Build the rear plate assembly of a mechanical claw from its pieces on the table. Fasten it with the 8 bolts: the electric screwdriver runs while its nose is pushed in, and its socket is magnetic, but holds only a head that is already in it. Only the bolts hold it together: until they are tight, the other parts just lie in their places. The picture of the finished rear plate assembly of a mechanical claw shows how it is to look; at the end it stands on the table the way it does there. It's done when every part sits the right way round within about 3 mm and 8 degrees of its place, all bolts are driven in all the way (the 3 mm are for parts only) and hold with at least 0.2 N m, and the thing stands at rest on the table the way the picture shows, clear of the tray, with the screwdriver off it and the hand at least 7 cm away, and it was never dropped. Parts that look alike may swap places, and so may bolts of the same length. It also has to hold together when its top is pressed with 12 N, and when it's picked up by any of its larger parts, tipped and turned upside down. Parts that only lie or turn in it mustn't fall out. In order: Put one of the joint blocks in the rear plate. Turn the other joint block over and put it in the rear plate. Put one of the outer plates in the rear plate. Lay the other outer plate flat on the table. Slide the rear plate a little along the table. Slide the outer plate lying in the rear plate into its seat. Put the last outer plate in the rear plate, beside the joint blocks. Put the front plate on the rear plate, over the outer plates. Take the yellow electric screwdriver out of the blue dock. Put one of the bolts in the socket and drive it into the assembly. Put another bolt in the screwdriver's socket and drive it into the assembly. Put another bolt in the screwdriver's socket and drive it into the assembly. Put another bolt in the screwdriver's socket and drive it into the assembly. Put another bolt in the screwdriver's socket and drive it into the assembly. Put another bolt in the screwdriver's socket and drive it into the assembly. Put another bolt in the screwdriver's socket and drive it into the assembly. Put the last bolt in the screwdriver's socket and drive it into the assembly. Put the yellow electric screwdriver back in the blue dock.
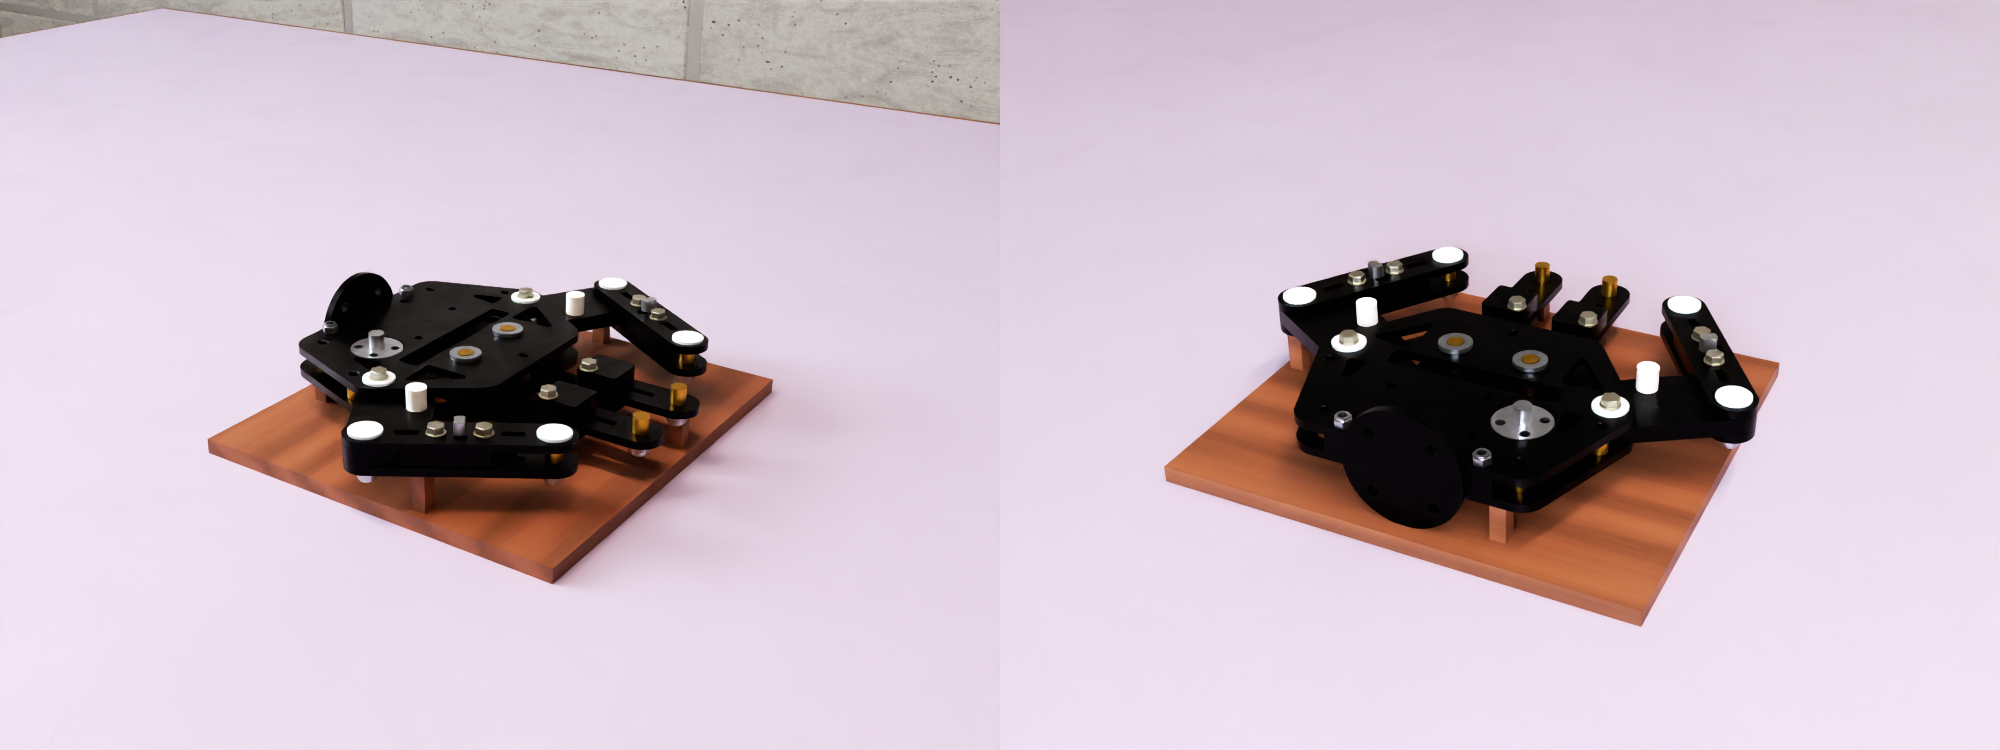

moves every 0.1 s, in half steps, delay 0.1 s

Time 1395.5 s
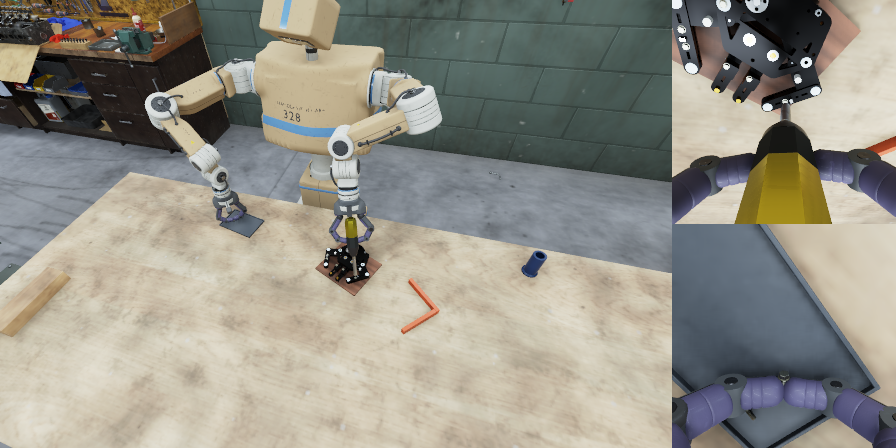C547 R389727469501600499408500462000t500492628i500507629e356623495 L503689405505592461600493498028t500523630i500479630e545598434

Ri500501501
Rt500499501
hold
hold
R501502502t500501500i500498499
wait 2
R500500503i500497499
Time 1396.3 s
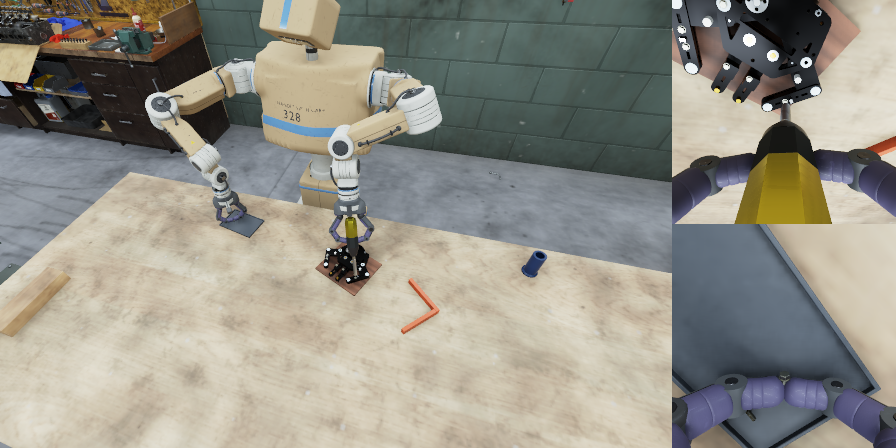C547 R389727469501600499408500462000t500492628i500507629e356623495 L503689405505592461600493498028t500523630i500479630e545598434

Rt500502500i500496499
hold
hold
Ri500495498
Re494534512
Rt500503499
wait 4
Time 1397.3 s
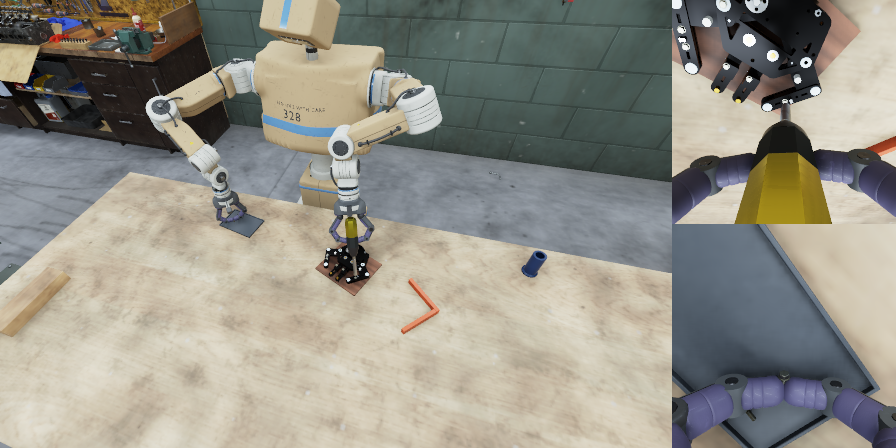C547 R389727469501600499408500462000t500492628i500507629e354627497 L503689405505592461600493498028t500523630i500479630e545598434

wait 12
R500500503
R500498503
R500496503
R501490502t500503499
R501486502500502500500
R501484502500514500500i500494497
R501484502500532500500t500503499
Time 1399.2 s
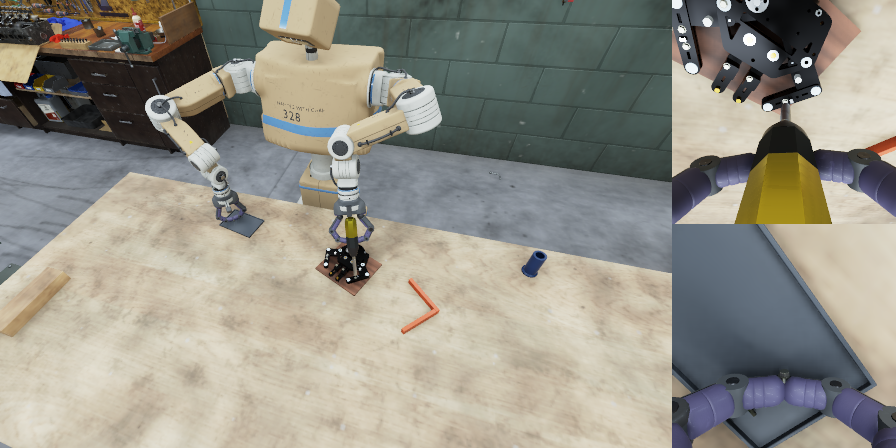C547 R389726469501600499407500463000t500493629i500507629e354626498 L503689405505592461600493498028t500523630i500479630e545598434

R503486500500558500500
R506492501501580502500
R507496500501590502500
R506496501500592500500
R506496501500594500500
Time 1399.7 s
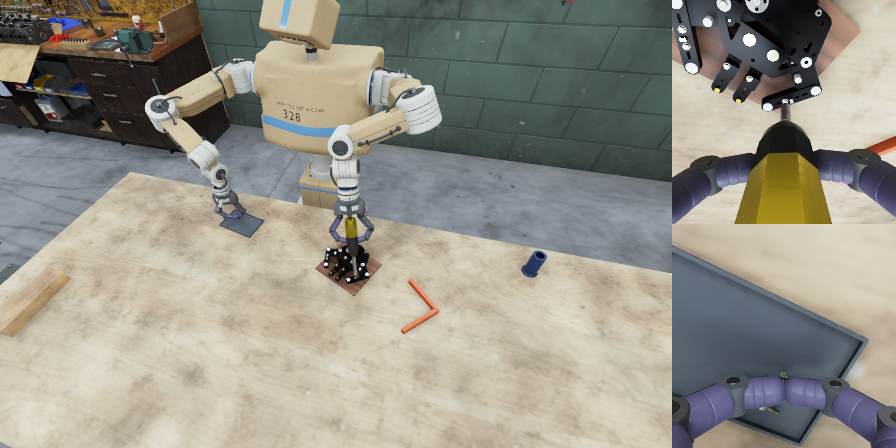C547 R389724469500600499403500525000t500493629i500507630e354628498 L503689405505592461600493498028t500523630i500479630e545598434

R506496501500594500500
R507498500500596500500
R506496498500596500500e505506496
R504496499501596502500i500494496
R504496499501592502500e506496491 L500494503
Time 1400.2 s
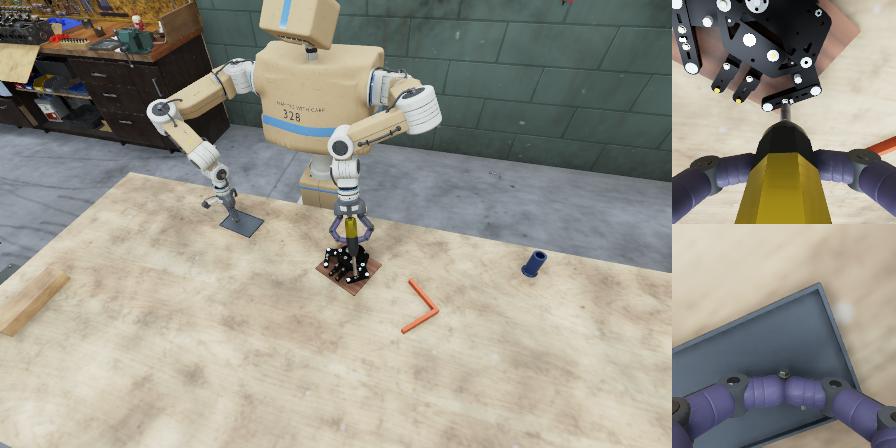C547 R390724469499600500449500586000t500493629i500507630e354630499 L503689405505592461600493498028t500523630i500479630e545598434

R507498500500592500500 L492482509
R507496500500594500500e504502495 L482464519e482470509
R506496501500594500500 L468456534502502509500e484456515
R506498501500596500500e507496492 L454460549503504518500
R504498499500596500500 L454476559506504528500
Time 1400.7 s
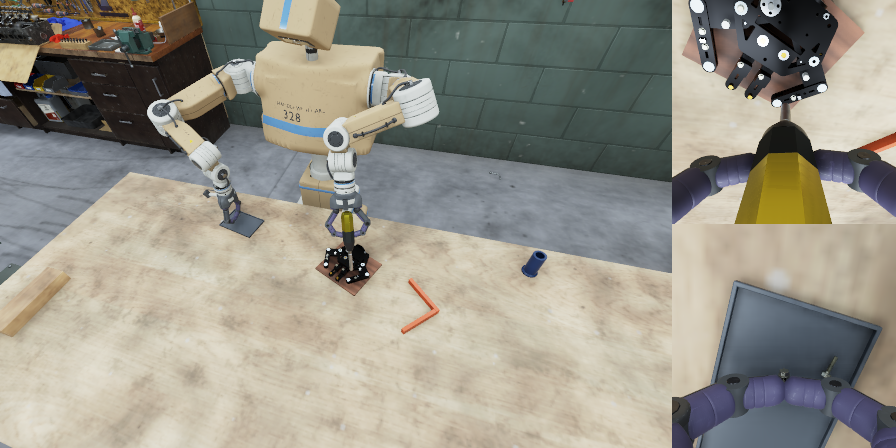C547 R392724469499600501539499592000t500493629i500507630e355630497 L498683410501592462600498497028t500523630i500479630e543591436

R506494498501596502500 L460494563508506534500
R507496500501594502500e505502494 L463504560509506538500
R507496500500594500500e506490491 L460508560509506538500
R507496500500594500500 L459514558509506538500
R504496499500596500500 L457516560510508540500
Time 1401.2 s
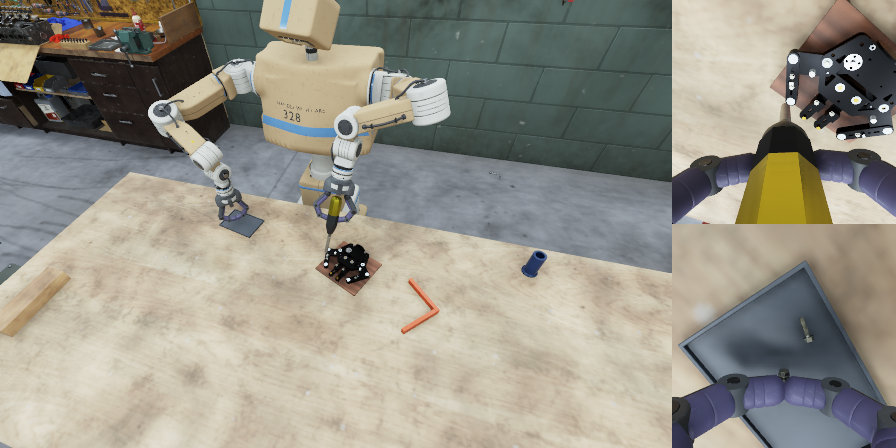C547 R394723468500600502595499530000t500493629i500507630e356630496 L486683425471590468596528493028t500523630i500479630e554597435

R504496499500596500500e505500494 L456518558512508539500
R506496501500594500500e507492492 L456516558510508537500
R506496501500592500500 L456518555510508537500
R504496499500596500500e506500495 L454522555512508539500
R506498501500594500500e506494491 L452528553513508538500
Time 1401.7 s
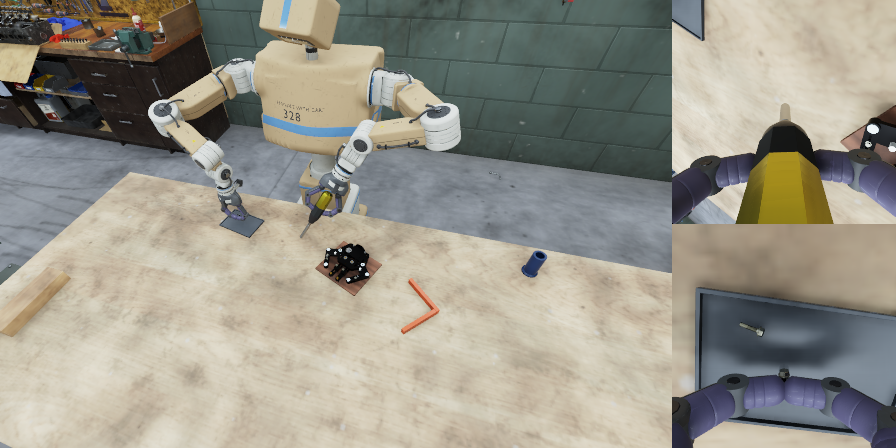C547 R395723467501600501589499455000t500493629i500507630e356630496 L474688439443579478582557491028t500523630i500479630e562612433

R507496500500596500500 L450528553513508538500
R506496501500594497500 L447528550512510536500
R503496500502592493500 L446528548512510536500
R501496502503578488500 L441532552513510538500
R498498501502558483500e481504524 L439534548513508538500e482594536
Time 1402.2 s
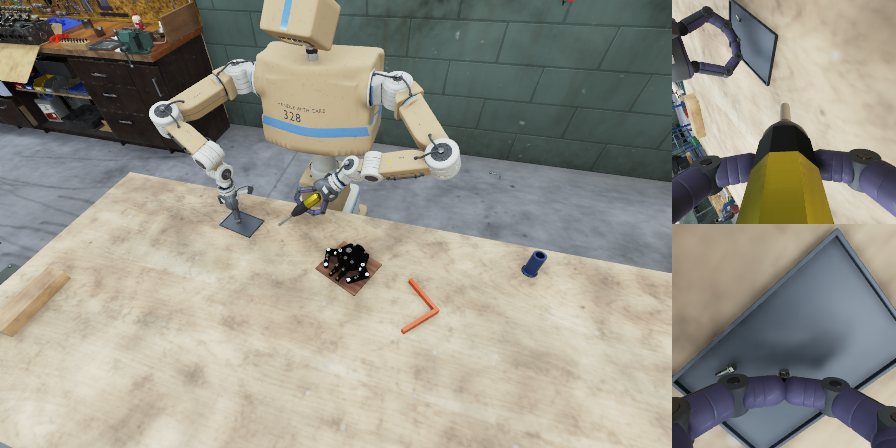C547 R397723466505600500517500401000t500493629i500507630e355632497 L458696453418556493557582494028t500523630i500479630e568646441

R498498501501532482500 L437532542510508533500
R498498501500512480500 L436530535508506527500
R500498503500502480500 L436528528506506518500
R498498501498498481500 L439522518504504512500
R498498501498498481500 L444518512
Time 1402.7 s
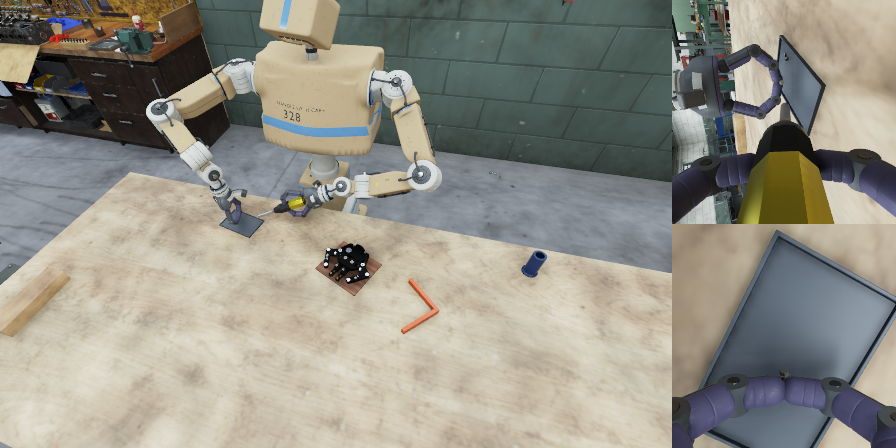C547 R396723466521598499496500400000t500493629i500507630e350632505 L440705462407536503536593499028t500523630i500479630e556662447

R500498503498500481500 L452516509e445516504
R501496502500500483500 L455514506
R500496503499500488500 L462512503
R501498502500500493500 L477506502
hold
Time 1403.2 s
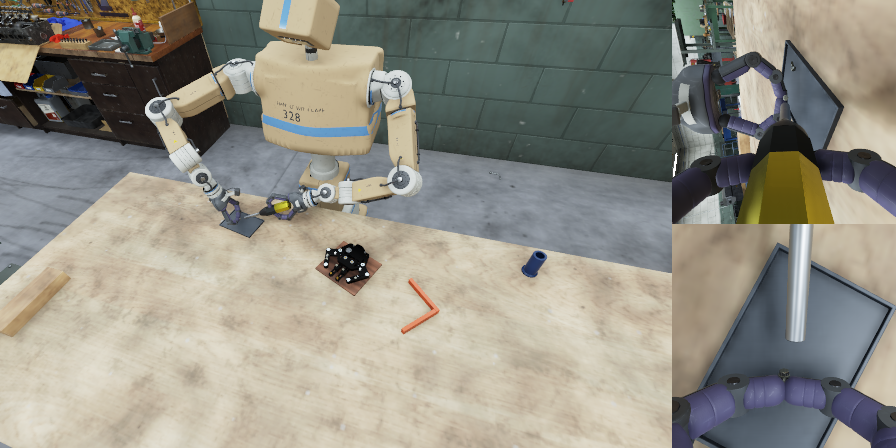C547 R396722466534594499497500400000t500493629i500506630e347633509 L429709463406534503534594499028t500523630i500479630e546666448

L501496502
hold
R501496502
hold
hold
hold
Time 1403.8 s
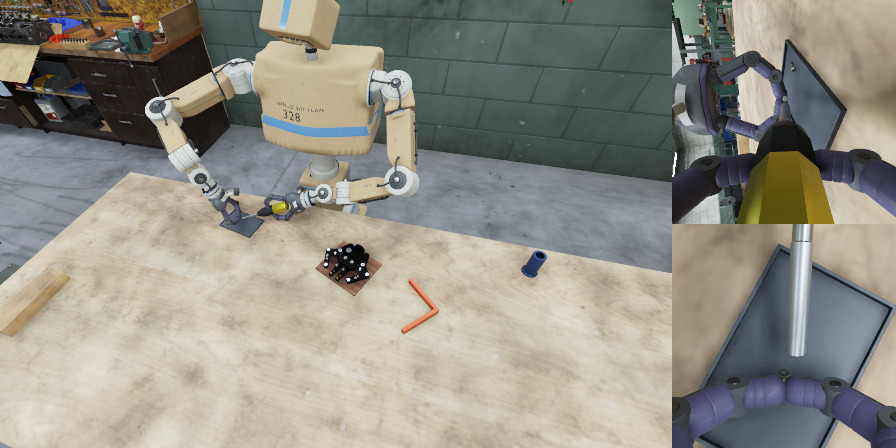C547 R396723466535593499497500400000t500493629i500506630e347633510 L427710463406535503535594499028t500523630i500479630e544666448

hold
hold
hold
hold
hold
hold
hold
hold
hold
hold
Ri500493495
hold
hold
hold
Rt500502499
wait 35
L499496506
L497498510
L494498509
R501494502 L493498508
L494498505
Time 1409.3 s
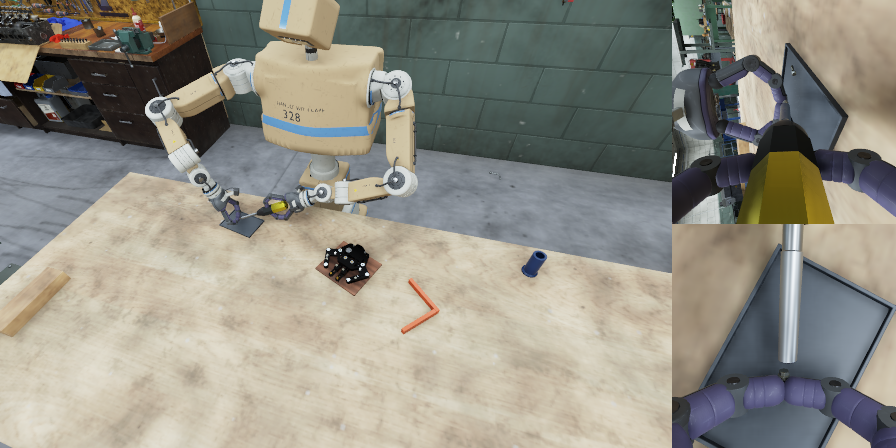C547 R396723466535593499497500400000t500493629i500506630e347633510 L426710465406535503535594499028t500523630i500479630e543667449

L494500502
L496500501
L497498502
L497498502
L494498502
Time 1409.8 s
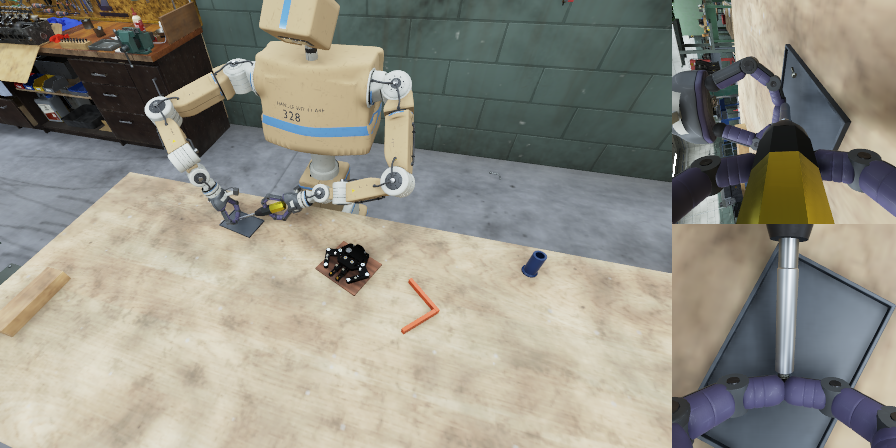C547 R396722466535594499497500400000t500493629i500506630e347633510 L424711465406535503535594499028t500523630i500479630e541668450

L494498502
L494498502
L494498502
L491498502
hold
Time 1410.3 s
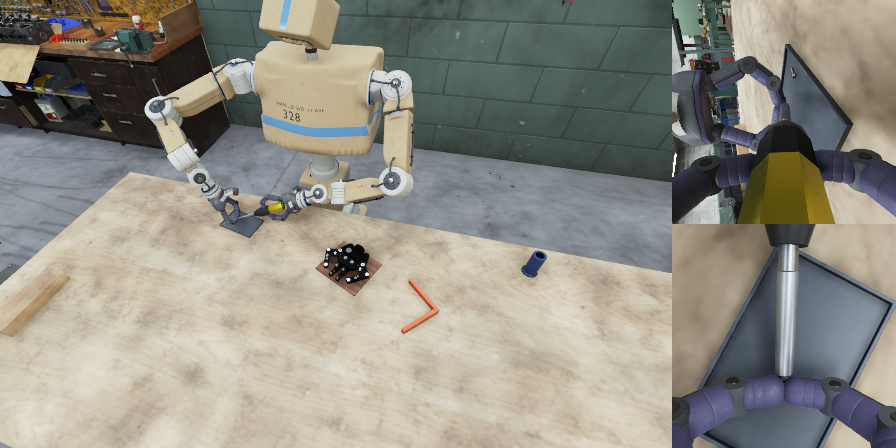C547 R395722466535594499496500400000t500493629i500506630e347633510 L423711465406535503535594499028t500523630i500479630e540668450

L494498502i500523487
hold
Ri500498500
R510498500t500504498
Ri500497499
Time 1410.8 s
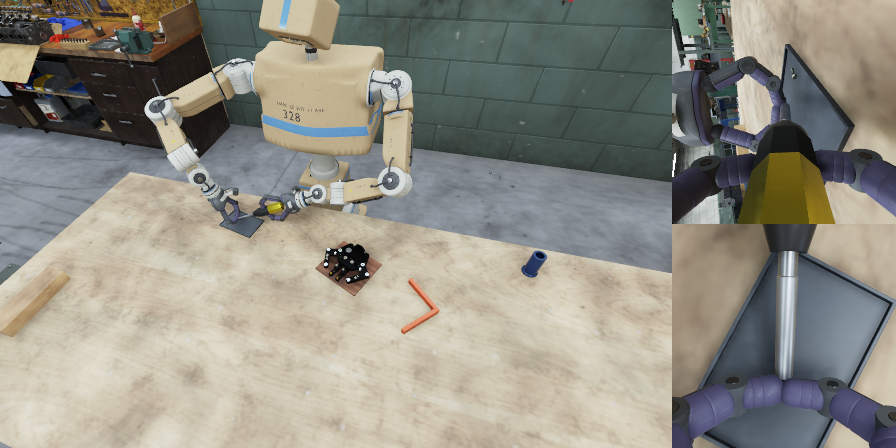C547 R395723466535594499496500400000t500493630i500505629e347633510 L422711465406535503535594499028t500524629i500479629e540668450

Rt500504498i500496498 L498496501
L503494500
Rt500504498 L506494501
Ri500495498
R506496501 L501494502
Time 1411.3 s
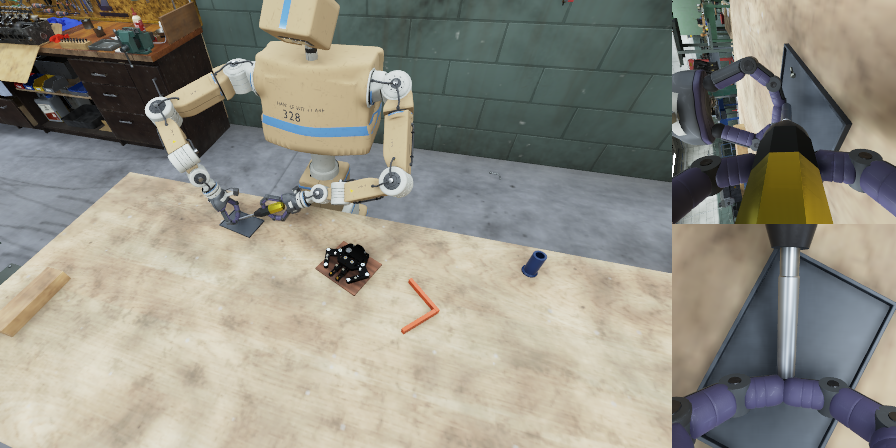C547 R396723466535594499497500400000t500494629i500505629e347633510 L423711465406535503535594499028t500524629i500479630e540668450

hold
hold
Rt500503499i500497499
hold
hold
Ri500496498
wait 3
Ri500497499
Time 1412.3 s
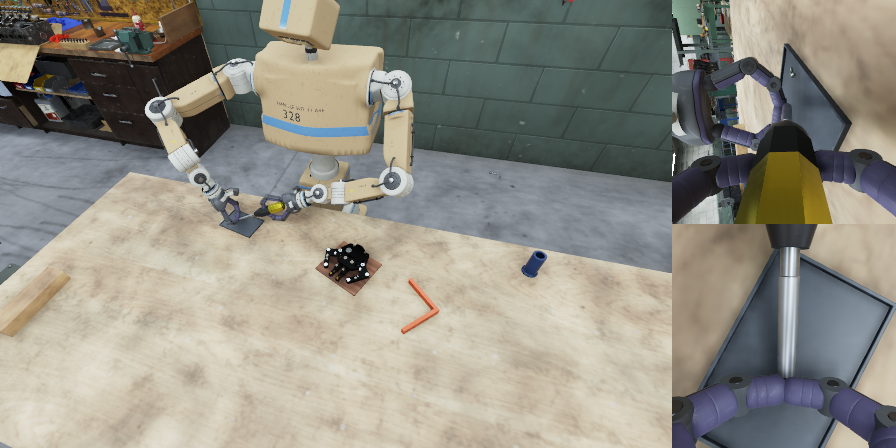C547 R396723466535594499497500400000t500494630i500505630e347633510 L423711465406535503535594499028t500524629i500479630e540668450

Rt500502499
Ri500498499
R503496500
R501498502
R497500502
R491502502t500501499
R488504501i500498500
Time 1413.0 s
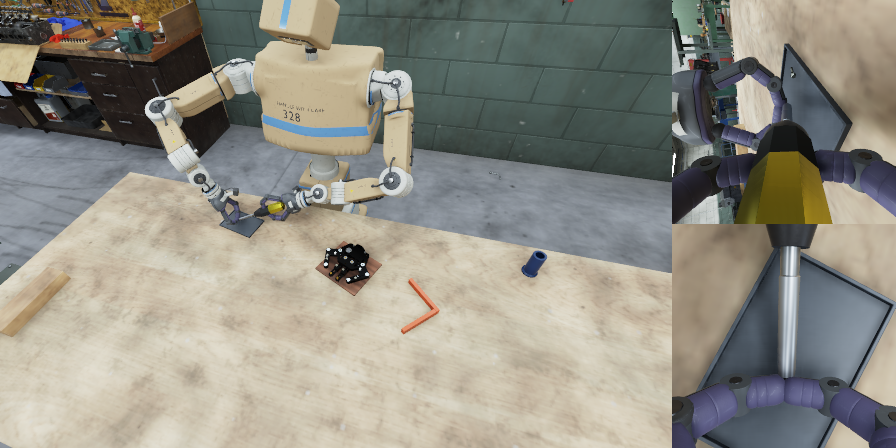C547 R395723466536593499497500400000t500494630i500505630e347633510 L423711465406535503535594499028t500524630i500479630e540668450

R488504501
R488504501
R488502501
hold
hold
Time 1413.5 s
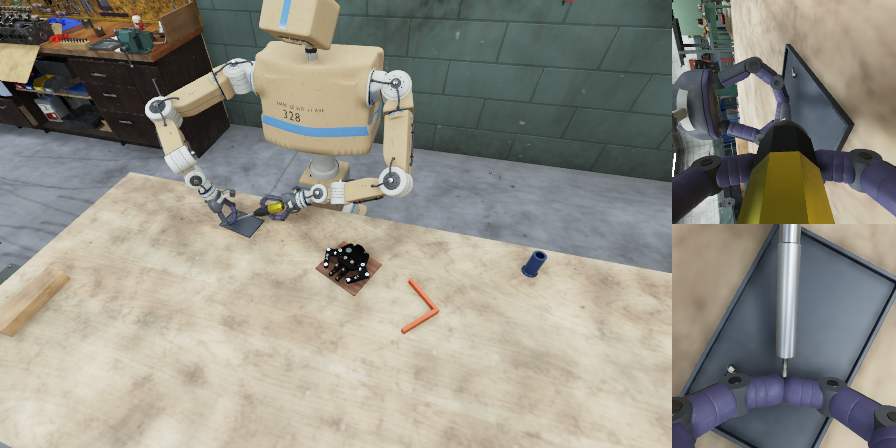C547 R392724466536593499497500400000t500494630i500505630e346634511 L423711465406535503535594499028t500524630i500479630e540668450

Rt500502499
hold
hold
hold
hold
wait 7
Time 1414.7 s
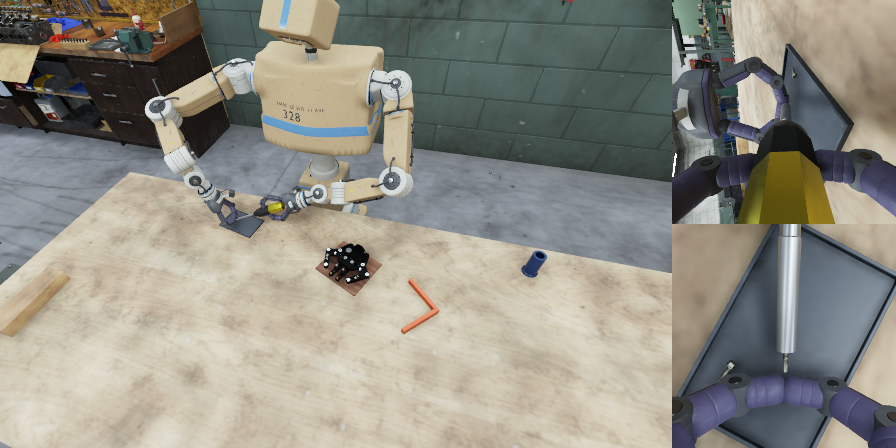C547 R392724466535593499497500400000t500494630i500505630e346634511 L423711465406535503535594499028t500524630i500479630e540668450

hold
hold
hold
hold
hold
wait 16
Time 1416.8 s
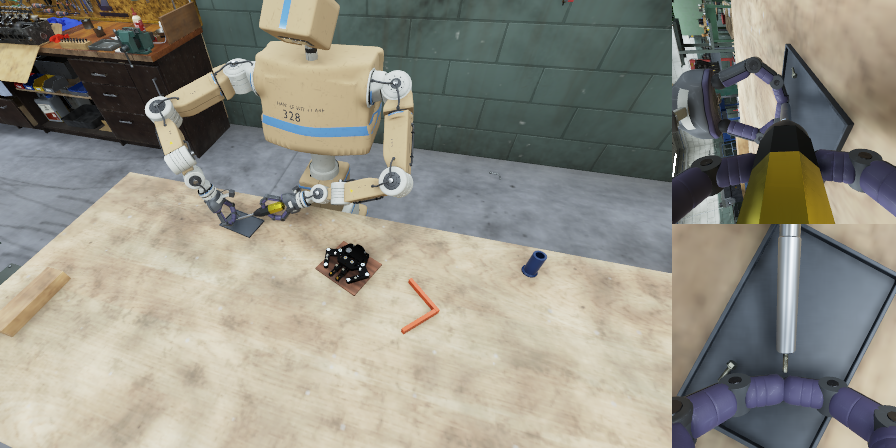C547 R392724466535593499497500400000t500494630i500505630e346634511 L423711465406535503535594499028t500524630i500479630e540668450

hold
hold
hold
hold
hold
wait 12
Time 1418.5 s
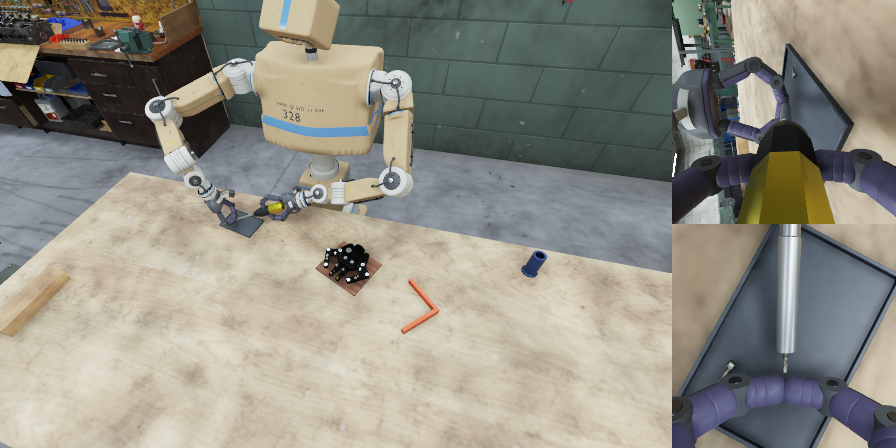C547 R392724466535593499497500400000t500494630i500505630e346634511 L423711465406535503535594499028t500524630i500479630e540668450

hold
hold
hold
hold
hold
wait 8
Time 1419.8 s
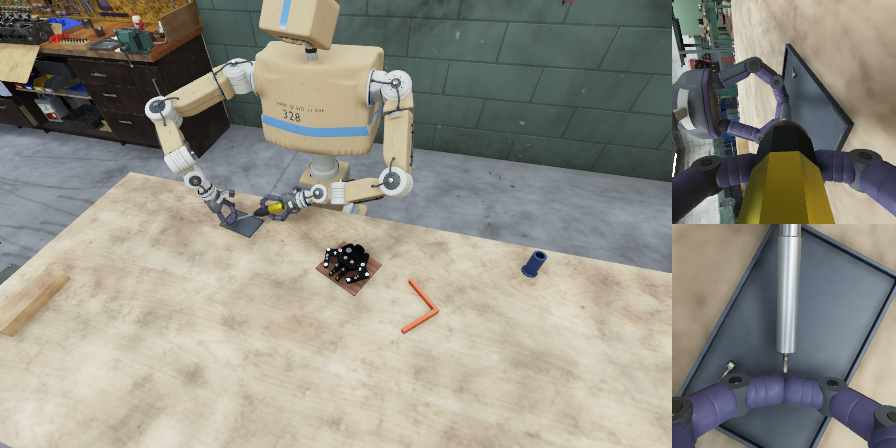C547 R392724466535593499497500400000t500494630i500505630e346634511 L423711465406535503535594499028t500524630i500479630e540668450

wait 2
L506492501
Rt500500499i500500499 L520478503
R501494502500498500500t500497499i500504500 L537464500
R504484502496486501500t500495500i500506501 L553452490499500496500
R504476502490472503500t500495500 L563450480500500490500
R504482505481450504500 L570450467501500482500
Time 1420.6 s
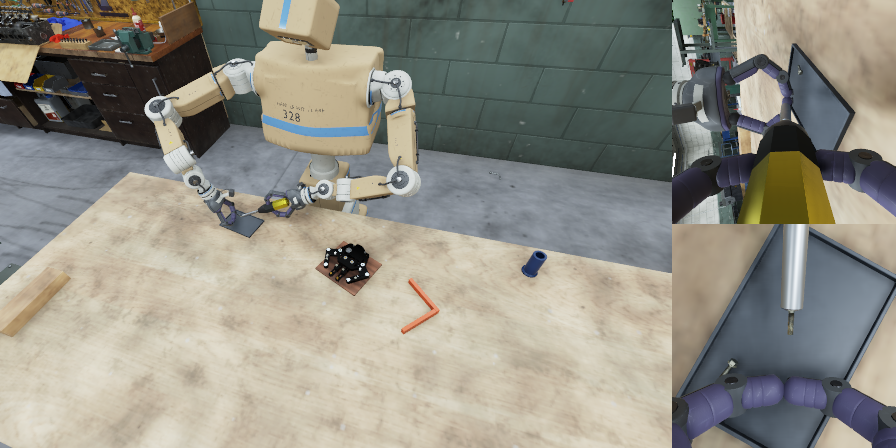C547 R392723466535594499503498400002t500490630i500509630e346632511 L431704464407537503537593499028t500524630i500479630e550662445

R502492509475428506500t500499500 L579454456501500474500e551408452
R500496507473416508500i500501500 L582458449499502468500
R503498508473414508500 L579464448498502467500
R503498508473412508500e505484486 L575466446499500466500
R503498508473410508500 L574468445498500464500
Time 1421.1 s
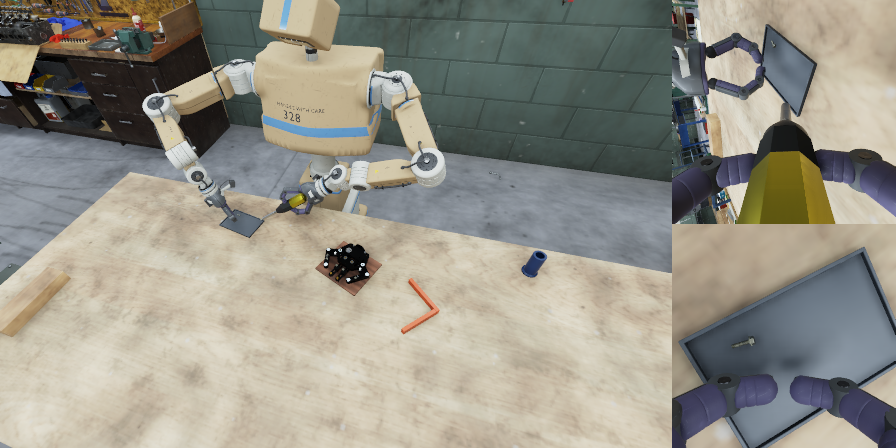C547 R392722468530595500565479427007t500488630i500511631e346629510 L451694452419558503558581498028t500524630i500479630e562637436

R502496506475412506500 L574468445499500466500
R503498508478412507500 L574466442498500464500e512408493
R504498509478412507500 L571468444500500463500
R503498508478412507500 L568470444501500464500
R502496509478410507500e508484487 L567470442499500466500
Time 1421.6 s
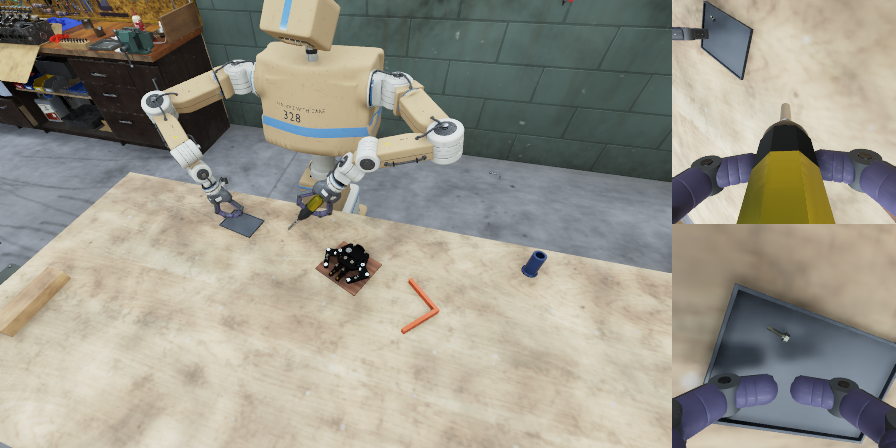C547 R392722470524597501597476501007t500488630i500512631e347627508 L470688438440580503580560497028t500524630i500479630e566616434

R503496508480410507500 L568474441498500464500
R503498508480412507500 L565478444498500464500
R502500509482410506500 L567480442498498464500
R502496509482410506500 L565480444498498464500
R502498509483412508500e510486483 L564482445498500464500
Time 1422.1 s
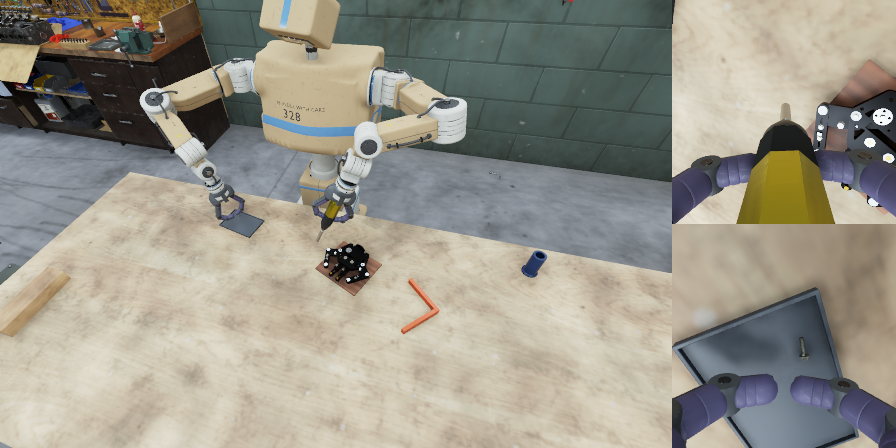C547 R392722472518598501565488575007t500488630i500512631e348624506 L488683423467594502594533497028t500523630i500479630e562603435

R502498506485410506500 L564484445498500464500e453460500
R502498506486410508500 L564486445499498466500
R502496506488410507500 L560492450498498471500e454466502
R502498509488408507500 L558500457499500476500
R503498508489410506500 L549506468498500484500
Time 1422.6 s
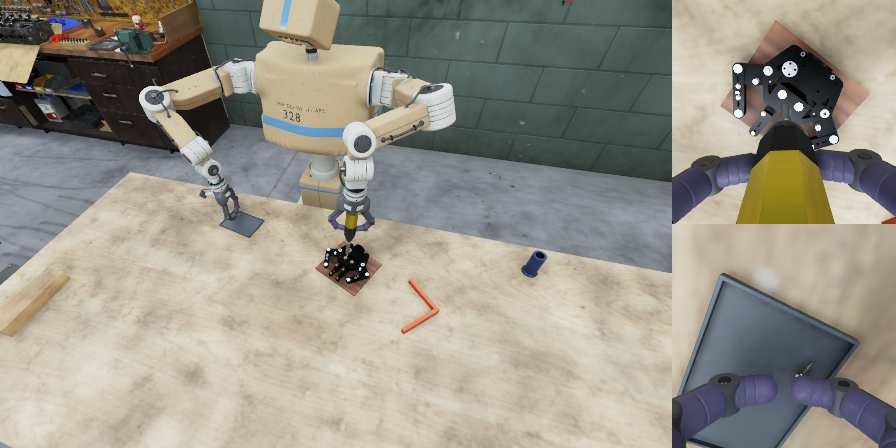C547 R391722473511599500489502599007t500488630i500512631e350620502 L504681409495600502600505497028t500523630i500479630e552595435

R503498508489410506500e507502490 L537510480
R503496508490410507500 L523506490e501502502
R502496509492408506500
R502496509493410508500
R502498509495410506500e507510492
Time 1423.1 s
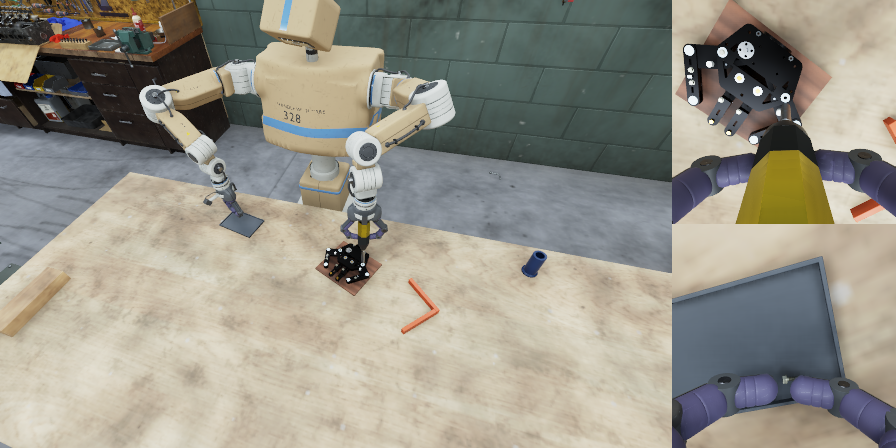C547 R391722474507600499419506559007t500488630i500512631e352619499 L511684404500600501600500497028t500523630i500479630e553595436

R502498506495410506500 L501496502
R503498508496412505500
R503498508496412505500
R502498509499418506500
R502498506499434506500
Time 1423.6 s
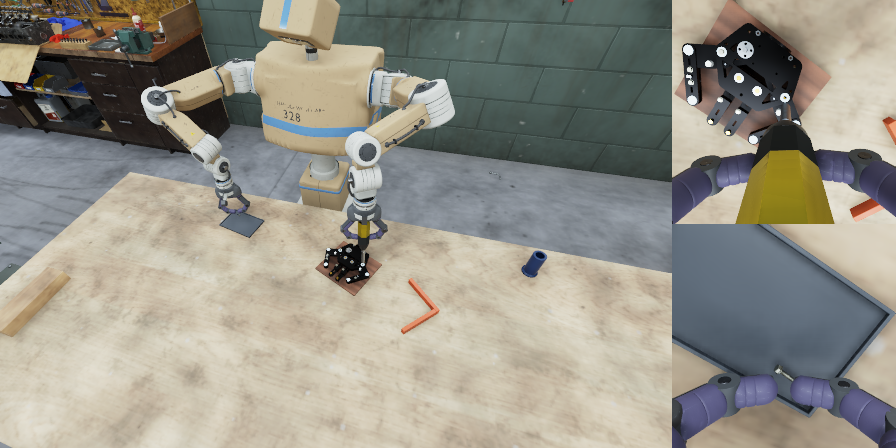C547 R392722475502600499402502481007t500488630i500512631e354619497 L511684404500600501600500497028t500523630i500479630e553595435

R501498504500456503500
R500498503498476501500
R500498503500492500500
hold
hold
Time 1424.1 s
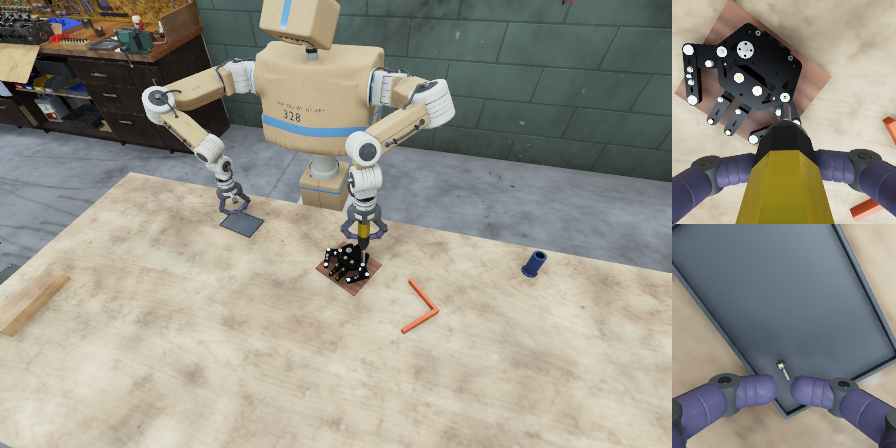C547 R392722476501600499411500454007t500488630i500512631e355618496 L511684404500600501600500497028t500523630i500479630e553595435

hold
hold
hold
hold
hold
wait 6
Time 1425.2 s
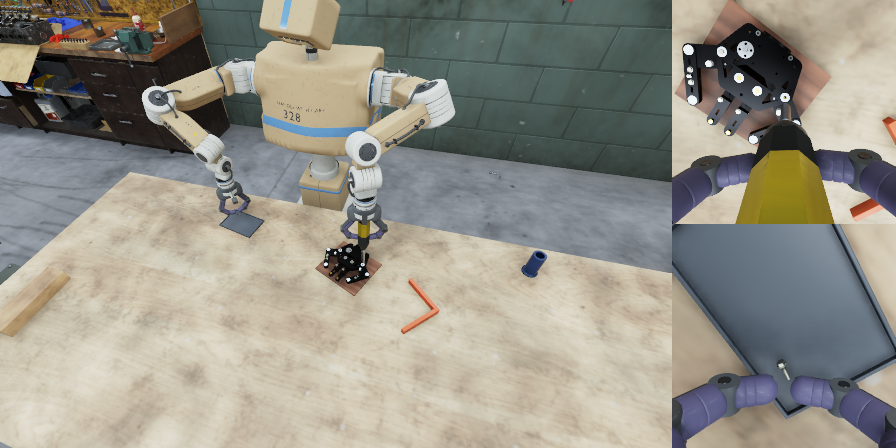C547 R392722476501600499411500454007t500488630i500512631e355618496 L511684404500600501600500497028t500523630i500479630e553595435

hold
hold
hold
hold
hold
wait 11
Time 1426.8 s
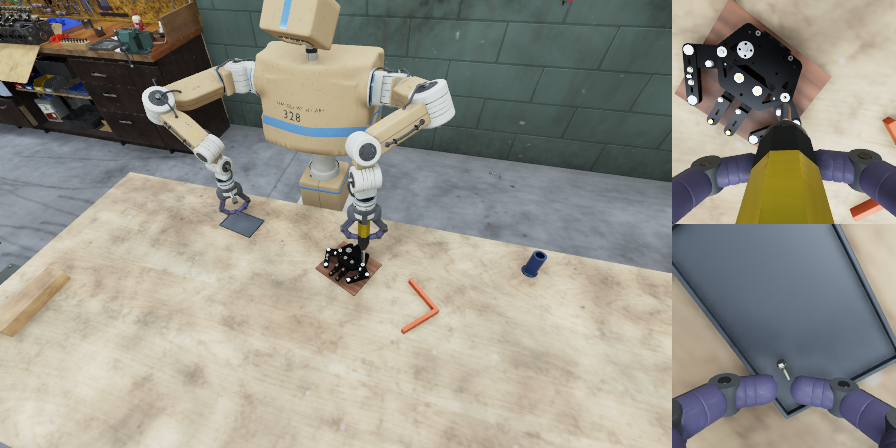C547 R392722476501600499411500454007t500488630i500512631e355618496 L511684404500600501600500497028t500523630i500479630e553595435

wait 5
L501498504
L500500510
L501502512
L500502510
L500504507
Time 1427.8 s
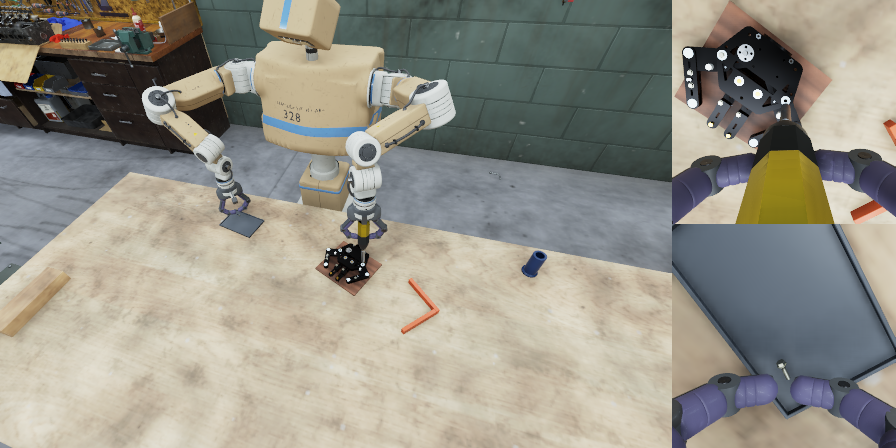C547 R392722476501600499411500454007t500488630i500512631e355618496 L511685406500600501600500497028t500523630i500479630e554596435

L499502506
L500500503
L500500503
L502500503
L502500503
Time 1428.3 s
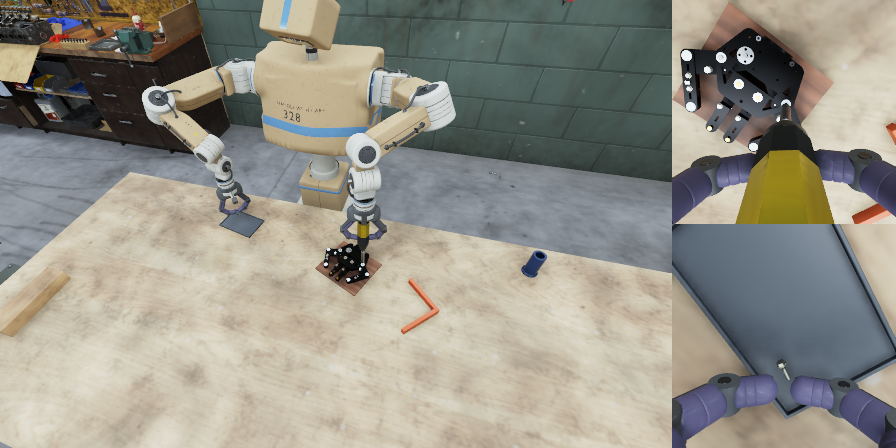C547 R392722476501600499411500454007t500488630i500512631e355618496 L511686406500600501600500497028t500523630i500479630e554597435

hold
hold
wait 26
L500498503
L500500503
L501500502
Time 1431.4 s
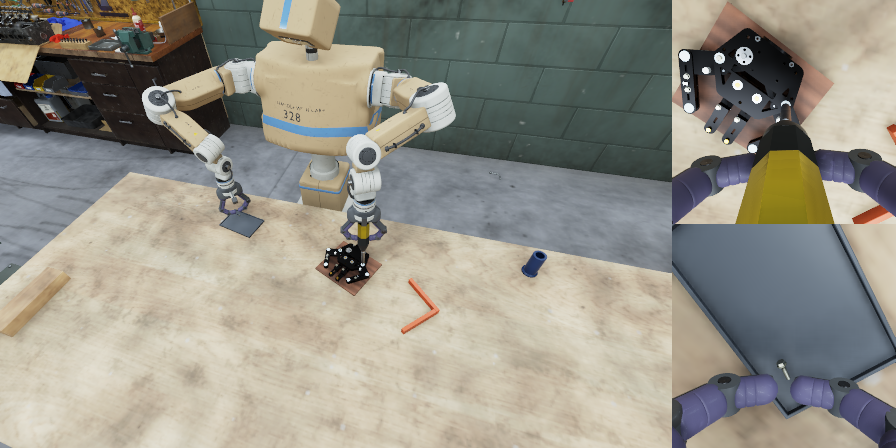C547 R392722476501600499411500454007t500488630i500512631e355618496 L511687406500600501600500497028t500523630i500479630e553597435

L501500502
hold
L501498504
L501500504
L501500502
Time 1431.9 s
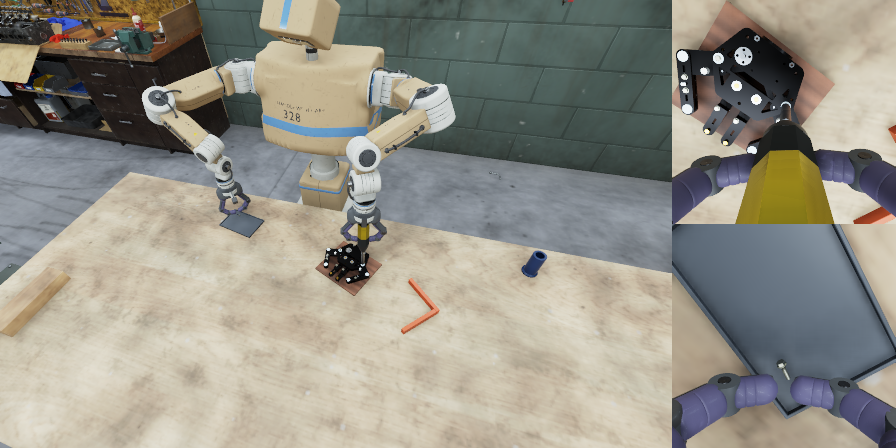C547 R392722476501600499411500454007t500488630i500512631e355618496 L511688406500600501600500497028t500523630i500479630e553598435

L501500502
hold
hold
hold
hold
Le506536491
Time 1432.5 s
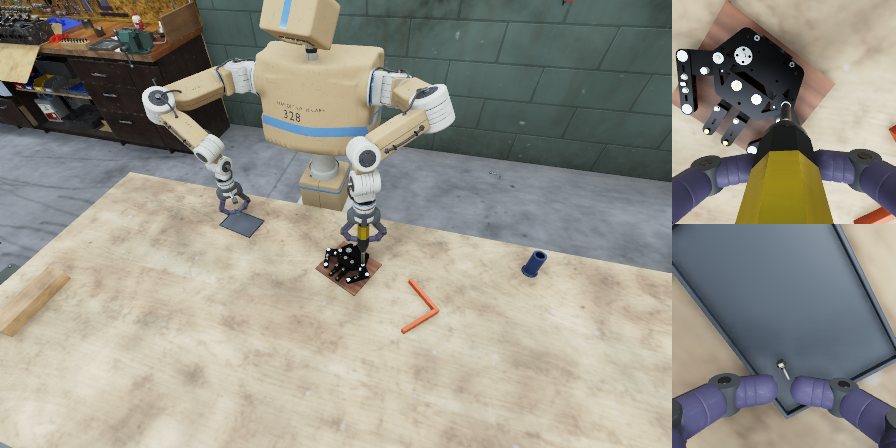C547 R392722476501600499411500454007t500488630i500512631e355618496 L511688406500600501600500497028t500523630i500479630e553598435

hold
hold
hold
hold
hold
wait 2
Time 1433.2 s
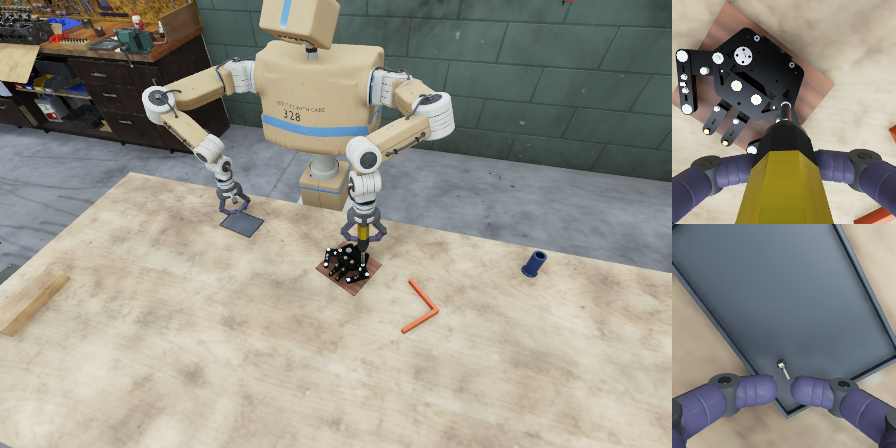C547 R392722476501600499411500454007t500488630i500512631e355618496 L511688406500600501600500497028t500523630i500479630e555602434

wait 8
Lt500487493i500519490
L501500502t500490496i500514494
L502502503t500493497i500511496
Lt500494498i500508497
Lt500495498i500507498
L500502503497500500500t500496498i500505498
Lt500497499i500505499
Li500504499
